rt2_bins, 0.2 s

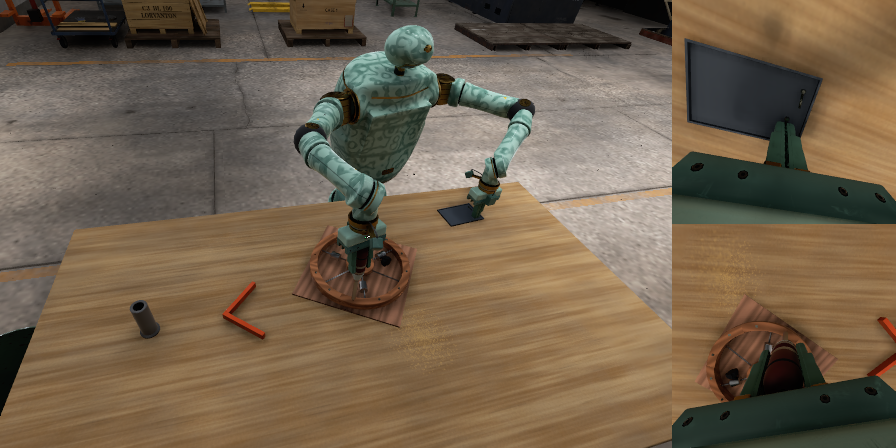R 644 -472 944, 11 -1 -99, 0 -100 1, 35. L 510 163 775, 0 0 -100, 14 99 0, 2. Base. Camera 1128 -873 1631, -62 41 -66, 50 86 6

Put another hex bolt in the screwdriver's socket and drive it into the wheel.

0 127 126 128 131 126 128 198 128 128 128 128 128 128 254 128 128 128
